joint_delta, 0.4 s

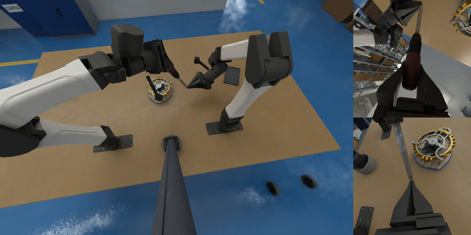R joints 2 6 126 61 40 79, 280 -134 103, -17 76 -63, 98 15 -9, 1. L joints 59 -18 114 17 102 33, 279 -33 257, 65 -65 -39, 50 75 -43, 34. Camera -103 -9 621, 38 -6 -92, -15 -99 0

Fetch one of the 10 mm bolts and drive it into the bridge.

R497500500504493500499 L499498500499499501490
